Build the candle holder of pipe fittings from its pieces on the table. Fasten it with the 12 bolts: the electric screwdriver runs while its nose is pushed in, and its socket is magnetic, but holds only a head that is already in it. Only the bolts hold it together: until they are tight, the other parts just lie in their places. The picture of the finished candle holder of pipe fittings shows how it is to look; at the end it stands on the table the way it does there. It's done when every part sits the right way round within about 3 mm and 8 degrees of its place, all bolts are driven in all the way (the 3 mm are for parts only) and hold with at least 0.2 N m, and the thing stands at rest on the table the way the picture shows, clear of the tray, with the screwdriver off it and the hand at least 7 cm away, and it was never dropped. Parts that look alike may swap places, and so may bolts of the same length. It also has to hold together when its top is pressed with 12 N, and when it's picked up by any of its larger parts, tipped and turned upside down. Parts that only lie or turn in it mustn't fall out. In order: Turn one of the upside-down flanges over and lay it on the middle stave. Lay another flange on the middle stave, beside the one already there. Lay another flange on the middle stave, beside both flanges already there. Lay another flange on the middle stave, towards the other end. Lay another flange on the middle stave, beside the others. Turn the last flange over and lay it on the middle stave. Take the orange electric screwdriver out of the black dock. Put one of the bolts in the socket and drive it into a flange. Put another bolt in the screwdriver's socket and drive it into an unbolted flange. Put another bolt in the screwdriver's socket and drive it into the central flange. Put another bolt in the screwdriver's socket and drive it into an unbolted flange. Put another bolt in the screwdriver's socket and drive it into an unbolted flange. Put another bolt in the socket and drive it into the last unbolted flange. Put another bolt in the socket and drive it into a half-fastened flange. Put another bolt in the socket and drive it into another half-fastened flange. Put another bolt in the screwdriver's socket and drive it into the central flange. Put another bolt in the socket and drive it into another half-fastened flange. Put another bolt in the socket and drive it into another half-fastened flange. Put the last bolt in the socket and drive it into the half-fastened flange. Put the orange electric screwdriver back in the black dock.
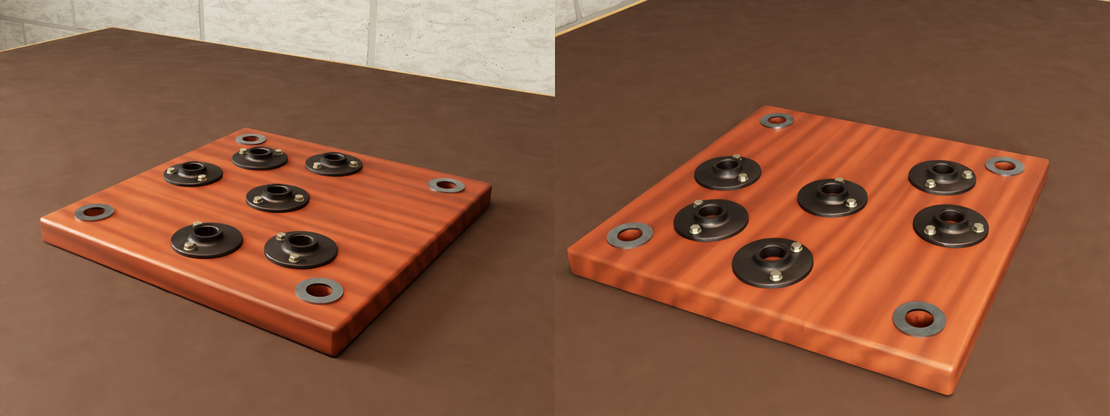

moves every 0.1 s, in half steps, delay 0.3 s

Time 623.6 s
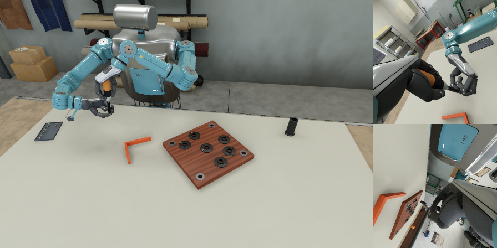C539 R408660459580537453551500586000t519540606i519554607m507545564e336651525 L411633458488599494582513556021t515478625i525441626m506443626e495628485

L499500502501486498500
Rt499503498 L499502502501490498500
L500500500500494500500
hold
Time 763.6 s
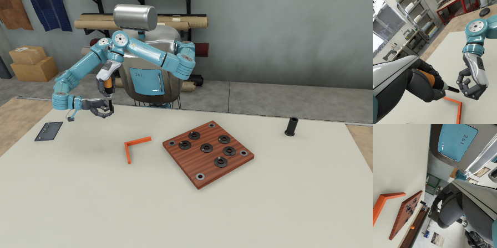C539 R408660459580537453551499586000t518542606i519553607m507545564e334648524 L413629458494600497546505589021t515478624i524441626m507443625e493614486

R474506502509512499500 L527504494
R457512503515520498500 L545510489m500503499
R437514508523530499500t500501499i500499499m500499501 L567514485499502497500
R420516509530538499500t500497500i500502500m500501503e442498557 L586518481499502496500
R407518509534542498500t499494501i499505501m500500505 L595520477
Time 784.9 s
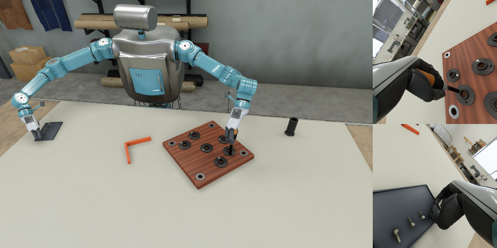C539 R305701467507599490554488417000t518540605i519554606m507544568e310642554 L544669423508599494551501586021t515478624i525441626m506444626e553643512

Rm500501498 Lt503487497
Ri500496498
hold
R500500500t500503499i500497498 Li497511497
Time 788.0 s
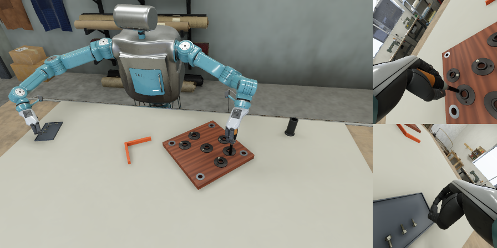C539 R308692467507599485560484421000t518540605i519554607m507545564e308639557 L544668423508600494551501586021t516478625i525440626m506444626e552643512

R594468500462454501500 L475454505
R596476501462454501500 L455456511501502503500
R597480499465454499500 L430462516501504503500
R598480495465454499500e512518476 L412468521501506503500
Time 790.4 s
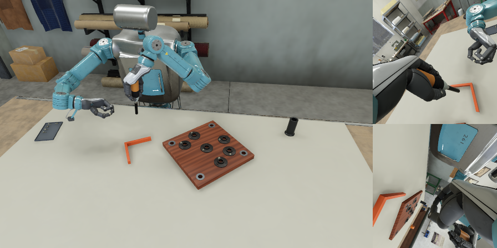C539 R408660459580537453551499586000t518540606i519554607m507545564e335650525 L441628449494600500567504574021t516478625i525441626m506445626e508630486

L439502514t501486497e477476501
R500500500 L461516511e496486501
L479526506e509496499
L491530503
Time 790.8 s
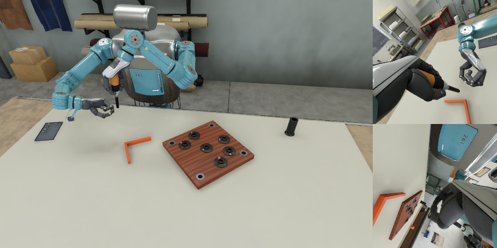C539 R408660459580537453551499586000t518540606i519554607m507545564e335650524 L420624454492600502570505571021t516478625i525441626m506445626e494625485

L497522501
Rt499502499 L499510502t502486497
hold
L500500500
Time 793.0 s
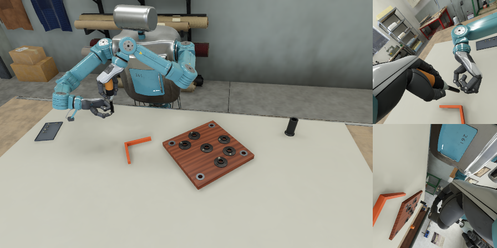C539 R408660459580537453551499586000t517540606i519554607m507545564e335650524 L414630456491600501570506571021t516478625i525441626m506444626e495625484

hold
hold
hold
hold
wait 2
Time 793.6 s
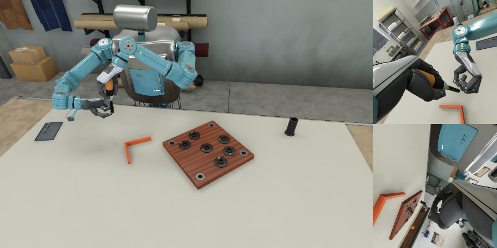C539 R408660459580537453551499586000t517540606i519553607m507545564e335650524 L414630456491600501570506571021t516478625i525441626m507444626e495625484

hold
hold
Rt500502500
hold
hold
Rt501502499
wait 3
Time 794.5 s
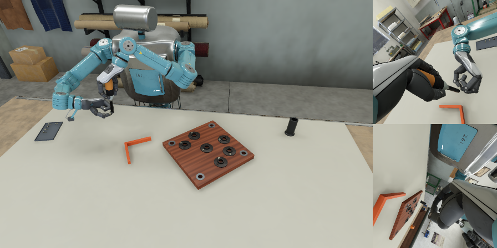C539 R408660459580537453551499586000t517540606i519553607m507545564e335650524 L414631456491600501570506571021t516478625i525441626m507444626e495625484

Rt500502499
hold
hold
hold
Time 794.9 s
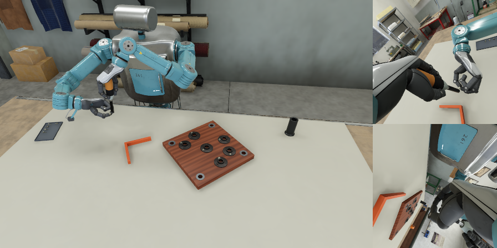C539 R408660459580537453551499586000t518539606i519553607m507545564e335650524 L414630456491600501570506571021t516478625i525441626m507444626e495625484

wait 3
Lt503486497
hold
hold
Lt502486497i497510497
hold
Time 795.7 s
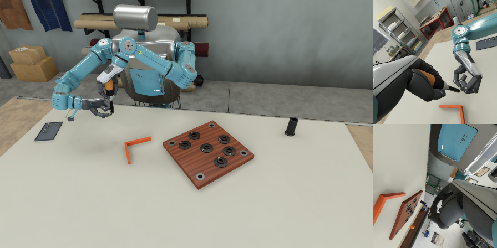C539 R408660459580537453551499586000t518539606i519553607m507545564e335650524 L414630456491600501570506571021t516478625i525441626m507444626e495625484

Li497511497
hold
hold
Li498510496
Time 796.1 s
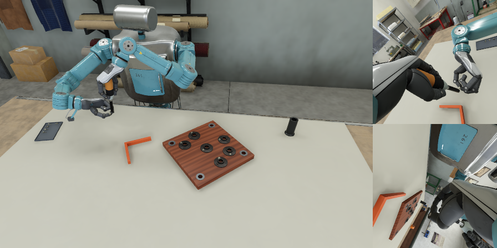C539 R408660459580537453551499586000t518539606i519553607m507545564e335650524 L414630456491600501570506571021t516478625i524440626m507444625e495625484

hold
Lt501486497
hold
hold
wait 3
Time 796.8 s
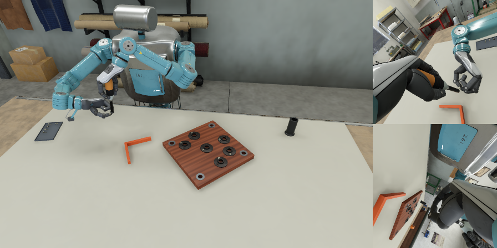C539 R408660459580537453551499586000t518539606i519553607m507545564e335650524 L414630456491600501570506571021t516478625i524441626m507444625e495625484

hold
hold
Lm500503499
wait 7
Lt501486497
hold
L500498500501498498500
L500498500501490496500
L497500501501480496500
L494500505500468492500e489468503
L494500505501464490500e488454505
L497498501500472492500e490460505
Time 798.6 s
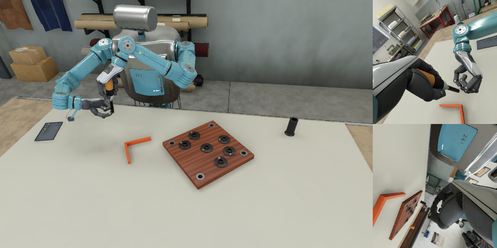C539 R408660459580537453551499586000t518539606i519553607m507545564e335650524 L414631456492600502568504573021t516478625i524441626m507444626e494624484

L498498499499482496500
hold
hold
hold
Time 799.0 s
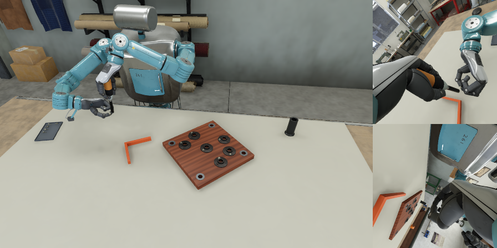C539 R408660459580537453551499586000t518539606i519553607m507545564e335650524 L414631457498600501550500586021t516478625i524441626m507444626e491617485

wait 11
Lt501486497
hold
hold
hold
hold
hold
hold
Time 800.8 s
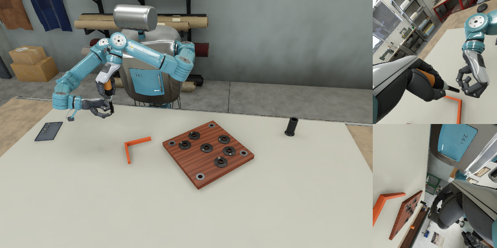C539 R408660459580537453551499586000t518539606i519553607m507545564e335650524 L413631457498600500547501588021t516478625i524441626m507444626e491616485

hold
hold
hold
hold
hold
Li499509497m499504498
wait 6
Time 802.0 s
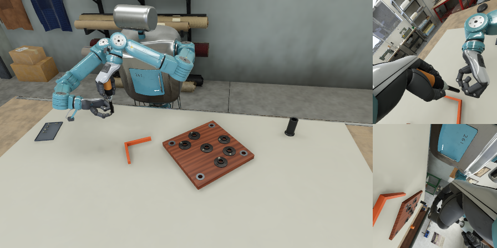C539 R408660459580537453551499586000t518539606i519553607m507545564e335650524 L413631457498600500547501588021t515478625i525441626m506444626e491616485

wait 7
L497500501
L496500501502500501500i497510497
L489500501
L485500500
L487502500
L491502501
hold
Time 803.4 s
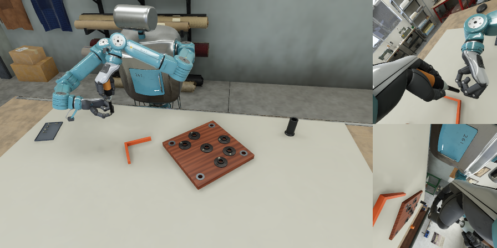C539 R408660459580537453551499586000t518539606i519553607m507545564e335650524 L412631457498600501547500588021t515478625i524441626m506444626e490616485

hold
hold
hold
hold
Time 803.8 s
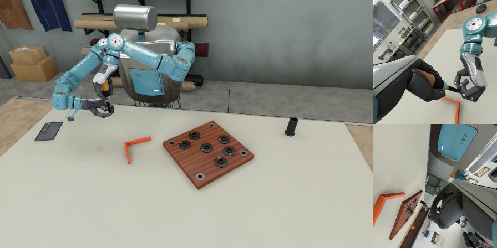C539 R408660459580537453551499586000t518539606i519553607m507545564e335650524 L410632457498600501547500588021t515478625i524441626m506444626e488616486

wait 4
L501500498m500503499
hold
L501500498
L498502499
hold
L499502502
hold
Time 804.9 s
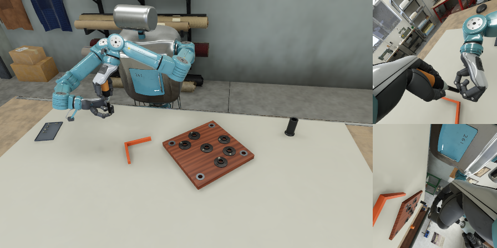C539 R408660459580537453551499586000t518539606i519553607m507545564e335650524 L410632457498600501547500588021t515478625i524441626m506444626e488616486

L500500500
hold
hold
hold
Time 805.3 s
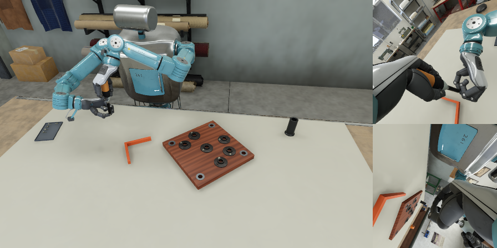C539 R408660459580537453551499586000t518539606i519553607m507545564e335650524 L410633457498600501547500588021t515478625i524441626m506444626e488617486

Rt501502499 L502500501
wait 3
L499500502
hold
L500498500
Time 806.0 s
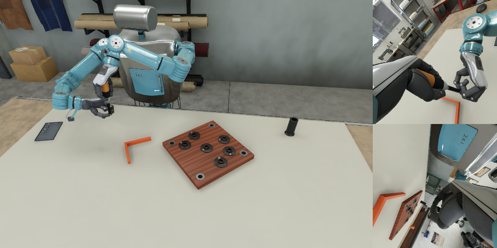C539 R408660459580537453551499586000t518539606i519553607m507545564e335650524 L410633457498600501547500588021t515478625i524441626m506444626e488617485

L501490498
L503484499
L506480500
L513480500m500504498
L516484501
Rt500503499i500499500 L516490501e515490500
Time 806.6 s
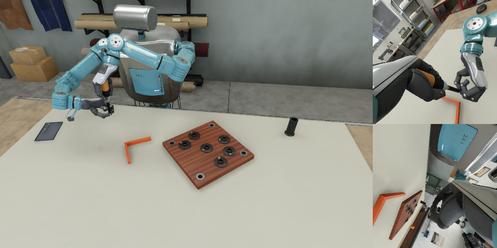C539 R408660459580537453551499586000t518539606i519553607m507545564e335650524 L410631457498600501547500588021t515478625i524441626m506444626e488616486

L500498500
hold
Ri500498499
hold
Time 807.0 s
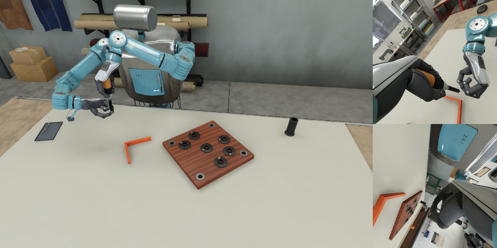C539 R408660459580537453551499586000t519540606i520552607m507545564e335650524 L414629456498600501547500588021t515478625i524441626m506444626e490615486

hold
hold
hold
hold
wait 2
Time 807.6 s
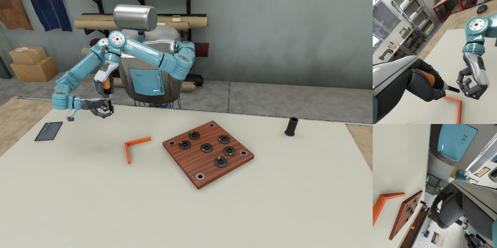C539 R408660459580537453551499586000t518541606i519552607m507545564e335650524 L412629456498600501547500588021t515478625i524441626m506444626e490614486

hold
hold
hold
hold
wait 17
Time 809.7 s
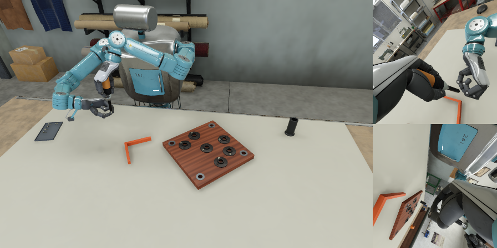C539 R408660459580537453551499586000t518541606i519552607m507545564e335650524 L413629456498600501547500588021t515478625i524441626m506444626e490614486

hold
hold
hold
hold
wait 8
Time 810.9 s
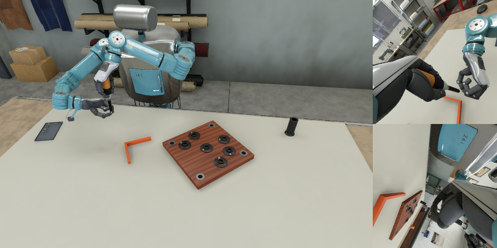C539 R408660459580537453551499586000t518541606i519552607m507545564e335650524 L413629456498600501547500588021t515478625i524441626m506444626e490614486

hold
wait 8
Lt502486497
hold
hold
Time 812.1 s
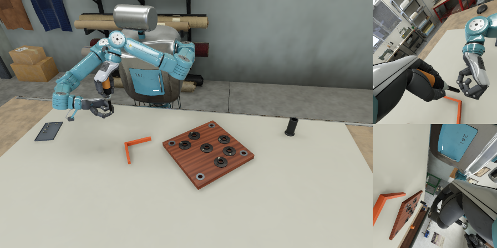C539 R408660459580537453551499586000t518541606i519552607m507545564e335650524 L413629456498600501547500588021t515478625i524441626m506444626e490614486

hold
hold
hold
hold
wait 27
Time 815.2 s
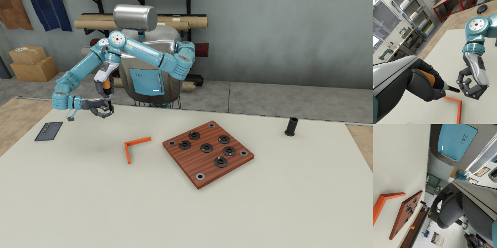C539 R408660459580537453551499586000t518541606i519552607m507545564e335650524 L413629456498600501547500588021t516478625i524441626m506444626e490614486

hold
hold
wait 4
R497500501500502500500 L504500499
R493502502501506503500 L509502499
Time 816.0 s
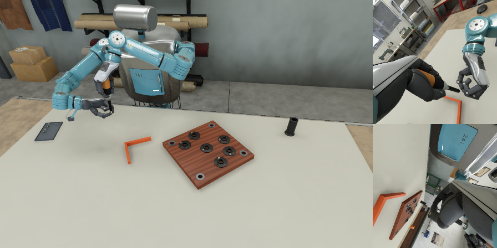C539 R408660459580537453551499586000t518541606i519552607m507545564e335650524 L413629456498600501547500588021t516478625i524441626m506444626e490614486

R481506507505516506500 L524506497e530496499
R467508511508530509500 L544512495499500497500
R452510514512542510500t500501499i500500499m500500502 L566520491t501486497
R440512517515552511500t499495501i499505500m500499505 L581528488499502497500
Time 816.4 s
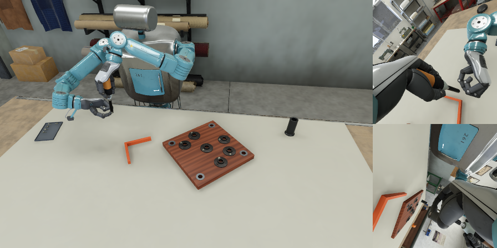C539 R407660459578539450554499584000t518541606i519552607m507545564e334650525 L414630456498600501548500588021t516478625i524441626m506444626e490615486

R434514517519558512500t499491502i498510501m499499508e431472575 L592530487499502497500
R432514517522560511500t499490502i498510501m499499504 L594530487499502496500
R430510516522560509500i499507501m500500502 L594530487497502495500e586522520
R430510516523560507500t500497499m500500502 L595530486
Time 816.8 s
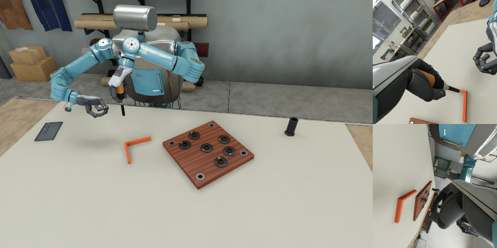C539 R395663462554550432579497561000t518539606i519555607m507544567e321649537 L429635454499600500548501588021t515478625i524441626m506444626e503618485

R430510516524560503500 L597530486499500496500
R429510513525560501500 L597532486499500496500
R429510511524560497500m500500502 L597532486499502496500
R429510511523560493500m500500502 L597532486497502495500
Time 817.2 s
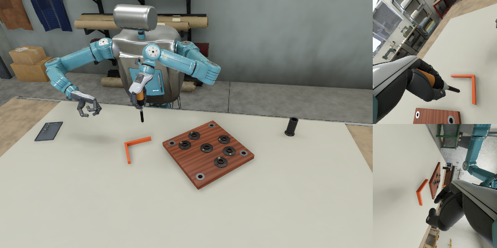C539 R379666465518564426598496520008t517531607i518563608m506544571e310641552 L450642450502600498549501587021t515478625i524441626m506444626e522624489

R427510511522560490500 L597530486
R426512510523562488500 L597530486499500496500e566508552
R424512510523562486500 L594530487499500496500
R424510510523562488500 L590530486497502497500
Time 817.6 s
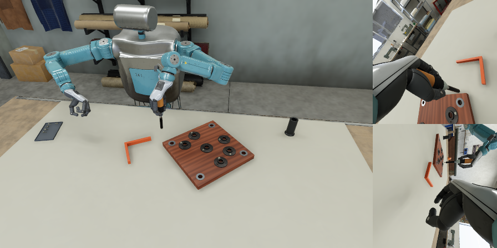C539 R362669469490576436597492475008t517531606i518564608m506543574e306635562 L470649447505600496550501587021t515478625i524441626m506444626e539629497

R424510510521562488500 L579532489499502497500
R424510508519562485500 L563534492499500497500
R424512508516560482500 L541534496
R422514509514560481500 L521530498
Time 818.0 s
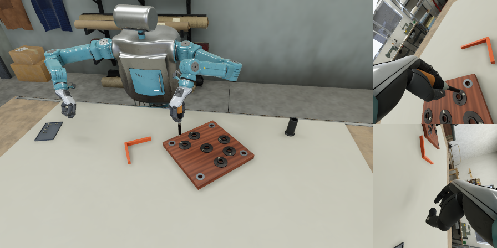C539 R345672472473587459575492434008t517531606i518564608m506543574e304633568 L490656444507600494551501586021t515478625i524441626m506444626e552631508

R421514511510560480500 L509520499
R421514511507562477500 L503510499
R423518512505562476500e497492518 L500502500
R427526511501560477500
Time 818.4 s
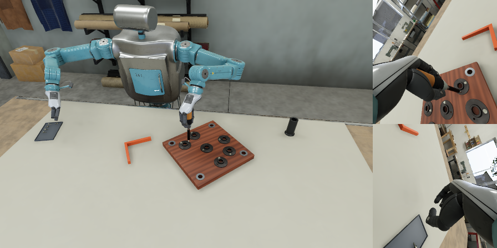C539 R329675475473594482537493407008t517531606i518564608m506543574e304633571 L498663443508600494551501586021t515478625i524441626m506444626e557633515

R434536509498560479500
R441544509496558478500 L500498500
R451544508495550482500
R462538507496540486500
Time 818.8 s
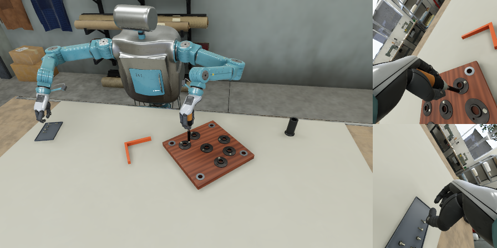C539 R313680478485599494491493401008t517531606i518564608m506543574e303632575 L498664442508600494551501586021t515478625i524441626m506444626e557634515

R475526505497528491500
R487514502497516495500
R496506501
hold
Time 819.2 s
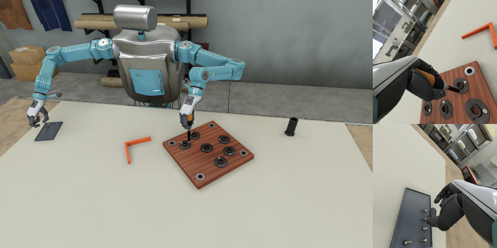C539 R304688480496600495457494410008t517531606i518564608m506543574e303633576 L498664442508600494551501586021t515478625i524441626m506444626e557634515

hold
hold
hold
hold
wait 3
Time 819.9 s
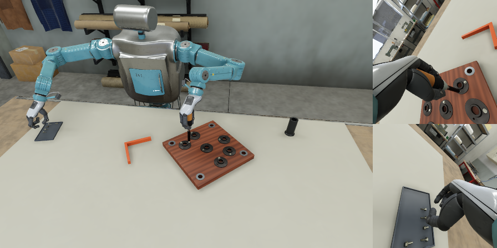C539 R303690480497600494453493412008t517531606i518564608m506543574e303634576 L498664442508600494551501586021t515478625i524441626m506444626e557634515

hold
hold
hold
hold
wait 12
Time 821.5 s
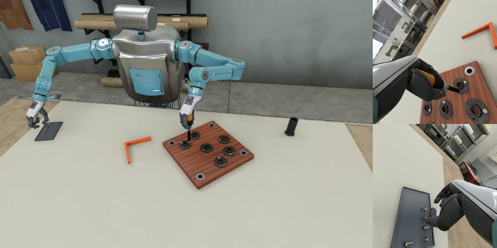C539 R303690480497600494453493412008t517531606i518564608m506543574e303634576 L498664442508600494551501586021t515478625i524441626m506444626e557634515

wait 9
L500500500
L500502500t502487497
L501506498
L501508498
L500508500
L499508502
L499508502
